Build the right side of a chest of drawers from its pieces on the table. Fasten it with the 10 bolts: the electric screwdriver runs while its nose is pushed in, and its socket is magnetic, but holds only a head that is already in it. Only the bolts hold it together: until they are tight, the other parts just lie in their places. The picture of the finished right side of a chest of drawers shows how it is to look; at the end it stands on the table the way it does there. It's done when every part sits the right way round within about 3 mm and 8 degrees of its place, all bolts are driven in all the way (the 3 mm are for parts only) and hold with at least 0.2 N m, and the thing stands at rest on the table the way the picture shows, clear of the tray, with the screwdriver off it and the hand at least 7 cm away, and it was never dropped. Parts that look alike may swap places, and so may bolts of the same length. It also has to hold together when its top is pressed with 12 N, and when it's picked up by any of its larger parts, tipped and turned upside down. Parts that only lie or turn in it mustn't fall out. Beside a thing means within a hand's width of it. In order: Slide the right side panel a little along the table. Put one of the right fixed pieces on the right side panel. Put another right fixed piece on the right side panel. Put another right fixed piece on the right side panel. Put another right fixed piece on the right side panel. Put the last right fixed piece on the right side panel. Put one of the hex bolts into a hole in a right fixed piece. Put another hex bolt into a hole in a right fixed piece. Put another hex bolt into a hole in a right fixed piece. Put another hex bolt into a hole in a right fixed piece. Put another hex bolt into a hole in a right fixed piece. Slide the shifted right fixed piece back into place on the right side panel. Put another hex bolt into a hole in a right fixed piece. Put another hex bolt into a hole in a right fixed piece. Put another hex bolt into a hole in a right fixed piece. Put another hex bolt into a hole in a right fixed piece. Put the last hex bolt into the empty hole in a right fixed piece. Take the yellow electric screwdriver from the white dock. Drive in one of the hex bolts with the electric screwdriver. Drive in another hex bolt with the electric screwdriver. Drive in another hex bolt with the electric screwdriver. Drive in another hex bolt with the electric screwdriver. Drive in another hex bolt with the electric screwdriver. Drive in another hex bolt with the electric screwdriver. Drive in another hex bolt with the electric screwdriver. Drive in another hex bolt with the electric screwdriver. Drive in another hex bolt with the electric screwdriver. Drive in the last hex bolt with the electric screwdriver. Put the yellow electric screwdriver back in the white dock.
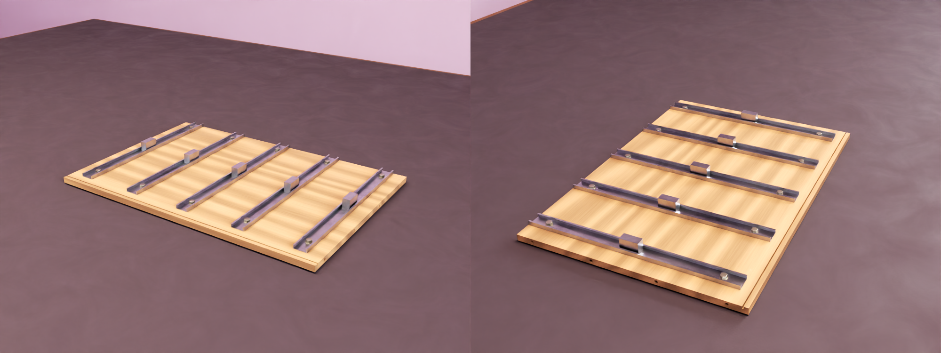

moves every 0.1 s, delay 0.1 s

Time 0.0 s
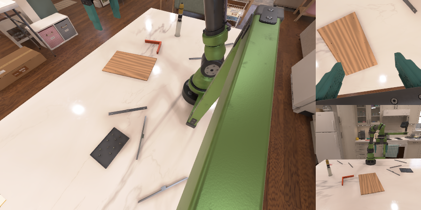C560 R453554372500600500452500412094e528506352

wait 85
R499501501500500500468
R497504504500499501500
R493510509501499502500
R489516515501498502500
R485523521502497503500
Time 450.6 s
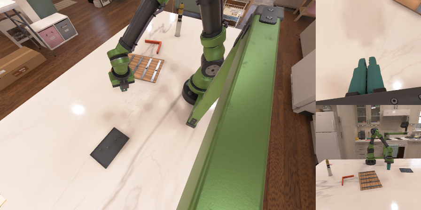C560 R459615345479595523594513531006e525507348

R515505550507526506500
R516507548510526506500
R515508547512526506500
R515510546514525505500
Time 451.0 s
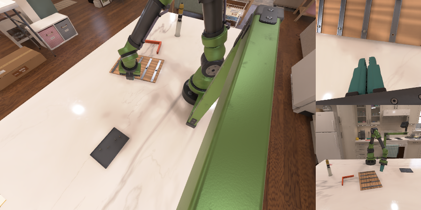C560 R465617366483589542598521496006e524507347

R516512546515525503500e478511501
R514513541514522502500
R510513533512518502500
R507512523509512501500
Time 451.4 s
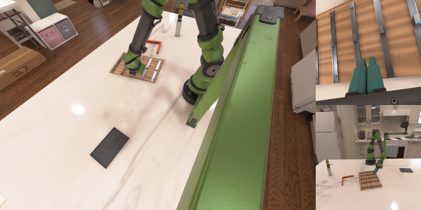C560 R470622382495580560592527472006e517511348

R504511513505506500500
R502508505502502500500
R501504501500501500500
R500502500
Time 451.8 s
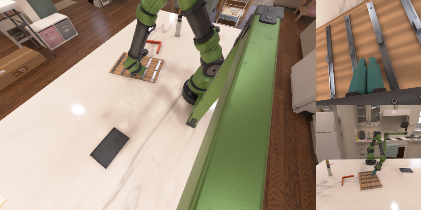C560 R472626386500576565589529466006e510515347

hold
hold
R500500500
hold
hold
R500500500500500500505
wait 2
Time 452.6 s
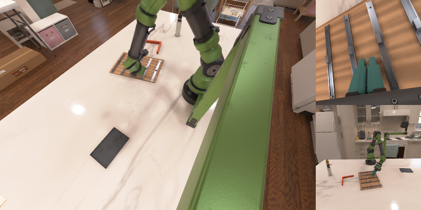C560 R472627386501576565589529465006e510515347

hold
hold
hold
R501500500500500499500
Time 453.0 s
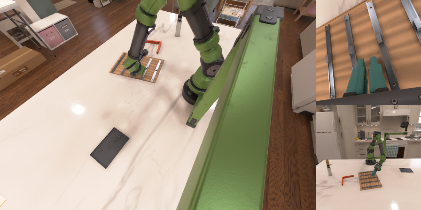C560 R472626387500576565589529465011e510515347

R501500500501500497500
R500500500502499493500
R498498499504499489500
R498497498506499485500
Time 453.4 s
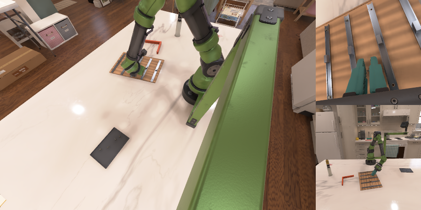C560 R472626386505574567591523467011e509516347

R497498496509498482500
R497498495512498482511
R497498496515498485500
R498498496517499488500
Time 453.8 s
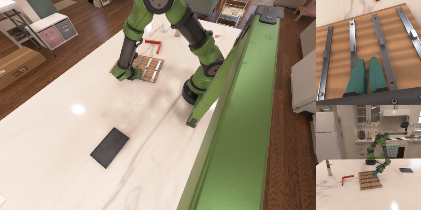C560 R471625385522558579596503471013e499526340

R499499496518500491500
R499499497517500494500
R499500498515500496500
R500500498511500497500
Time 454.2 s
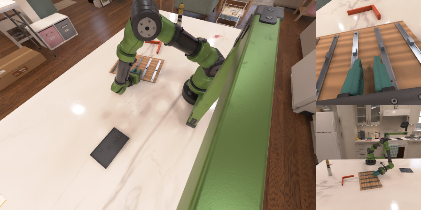C560 R470625383527534590596500471022e492537330

R500501499507500498500
R499500500504499499500
R500500500
hold
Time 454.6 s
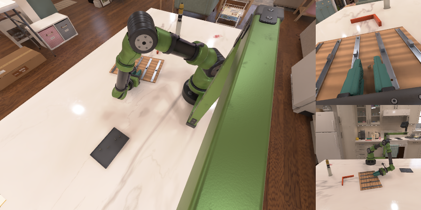C560 R470625383527527592596500472022e490540328

hold
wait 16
R500500500500501500493
R500501501500503500500
R500502501500506500500
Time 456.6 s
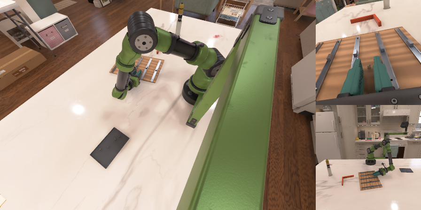C560 R470625383528527592596500471022e490540328

R500502502500511500500
R500501502500514499500
R500501502500513500500
R501502502500509500500
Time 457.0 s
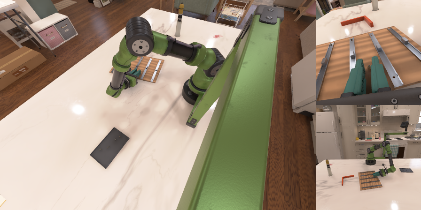C560 R470626383542527586590500456015e488544330

R501501503500505500500
R501500502
hold
hold
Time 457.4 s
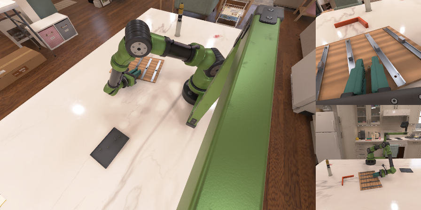C560 R470626384548527583587500450015e486547331

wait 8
R500500501
hold
R499499501
hold
R500500500
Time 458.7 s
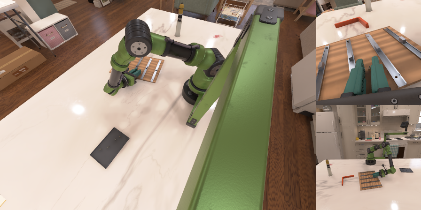C560 R470626385548527583587500450015e486546331

hold
hold
hold
hold
R500500500500500500493
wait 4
R500500500500500500497
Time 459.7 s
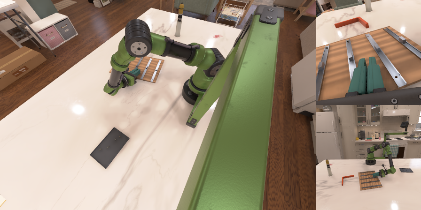C560 R470626385548527583587500450006e486546331

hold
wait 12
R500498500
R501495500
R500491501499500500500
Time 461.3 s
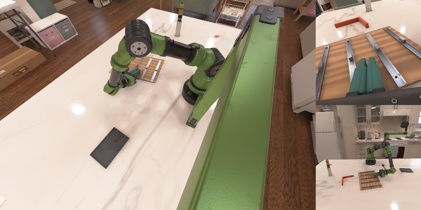C560 R470626385548527583587500450005e486546331

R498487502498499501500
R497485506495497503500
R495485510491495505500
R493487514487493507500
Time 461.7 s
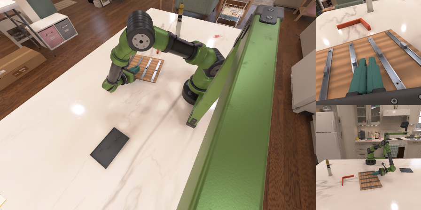C560 R470621386545531583588500452005e489540332

R490491516483491508500
R489494520480489508500
R488495522478488508500
R487497522478486507500
